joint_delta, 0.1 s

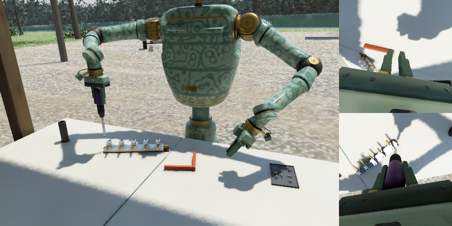R joints 85 69 -96 110 110 -93 71, 409 -353 257, 1 1 -100, -2 -100 -1, 32. L joints 28 60 -60 98 102 -50 137, 378 249 95, 13 -56 -82, 96 29 -4, 15. Torso joints 433. Base. Camera 1300 437 618, -84 -41 -35, -42 91 -4

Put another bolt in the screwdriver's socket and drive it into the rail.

R469497496491462535481468 L463552512491526529450500 B500500500
